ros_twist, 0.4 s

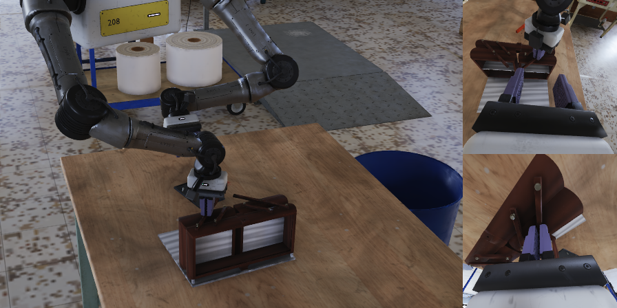R 459 -11 180, 0 0 -100, -71 -70 0, 5. L 301 36 275, 90 -25 -36, -27 -96 -1, 54. Base. Camera 1778 -905 1174, -71 52 -46, 58 81 2

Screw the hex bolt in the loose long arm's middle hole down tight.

right_twist: {linear: {x: -0.001, y: 0.000, z: 0.000}, angular: {x: 0.01, y: 0.01, z: -2.25}}
right_gripper: {position: 0.000}
left_twist: {linear: {x: 0.000, y: 0.000, z: 0.000}, angular: {x: 0.00, y: 0.00, z: 0.00}}
left_gripper: {position: 0.054}
cmd_vel: {linear: {x: 0.000, y: 0.000}, angular: {z: 0.000}}
